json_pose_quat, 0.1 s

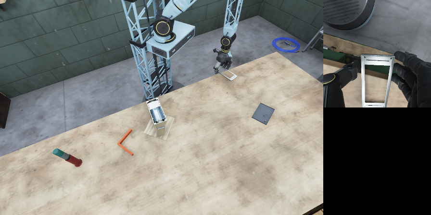R 451 224 12, 1 2 -100, 25 97 2, 72, tips 0 -48 176, 30 47 178, 0 47 178, -30 47 178. Base. Camera 770 -830 970, -42 39 -82, 78 62 -10
{"arm": {"position": [0.451, 0.224, 0.012], "rotation": [0.003, 0.128, 0.992, 0.010], "gripper": 0.072, "thumb": [0.000, -0.048, 0.176], "index": [0.030, 0.047, 0.178], "middle": [0.000, 0.047, 0.178], "ring": [-0.030, 0.047, 0.178]}, "base": [0.000, 0.000, 0.000]}

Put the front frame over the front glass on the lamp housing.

{"arm": {"position": [0.451, 0.224, 0.015], "rotation": [-0.002, 0.128, 0.992, 0.009], "gripper": 0.057, "thumb": [0.000, -0.041, 0.175], "index": [0.030, 0.043, 0.178], "middle": [0.000, 0.043, 0.178], "ring": [-0.030, 0.043, 0.178]}}
